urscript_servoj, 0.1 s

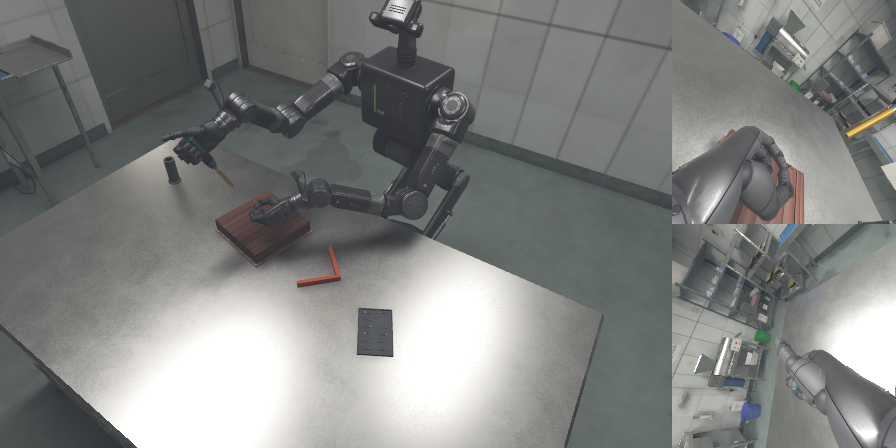R joints 77 4 -22 62 2 -65 132, 806 -142 368, 85 51 -11, 41 -78 -48, 0, tips 65 95 79, 22 48 76, 5 45 74, -11 43 73, -29 47 75. L joints 48 6 -39 78 28 -40 95, 656 -83 128, 24 -93 -28, -92 -31 25, 0, tips 18 -40 106, 19 -52 108, 7 -45 64, -10 -42 57, -21 -41 52. Torso joints 230. Base. Camera 1249 845 1059, -53 -51 -68, -69 72 1
servoj([1.3416, 0.0707, -0.3805, 1.0821, 0.0364, -1.1326, 2.3007]) # right
rq_move(255) # right
set_thumb([0.065, 0.095, 0.079]) # right
set_index([0.022, 0.048, 0.076]) # right
set_middle([0.005, 0.045, 0.074]) # right
set_ring([-0.011, 0.043, 0.073]) # right
set_little([-0.029, 0.047, 0.075]) # right
servoj([0.8415, 0.0992, -0.6773, 1.3674, 0.4851, -0.7031, 1.6504]) # left
rq_move(255) # left
set_thumb([0.018, -0.040, 0.106]) # left
set_index([0.019, -0.052, 0.108]) # left
set_middle([0.007, -0.045, 0.064]) # left
set_ring([-0.010, -0.042, 0.057]) # left
set_little([-0.021, -0.041, 0.052]) # left
set_torso([0.230])
set_base([0.000, 0.000, 0.0000])

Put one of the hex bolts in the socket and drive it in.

servoj([1.3449, 0.0705, -0.3802, 1.0800, 0.0388, -1.1383, 2.2979]) # right
set_index([0.022, 0.048, 0.073]) # right
set_middle([0.005, 0.045, 0.070]) # right
set_ring([-0.012, 0.044, 0.070]) # right
set_little([-0.029, 0.047, 0.074]) # right
rq_move(254) # left
set_thumb([0.018, -0.042, 0.105]) # left
set_index([0.020, -0.049, 0.106]) # left
set_ring([-0.010, -0.042, 0.058]) # left
set_base([0.000, 0.000, 0.0002])
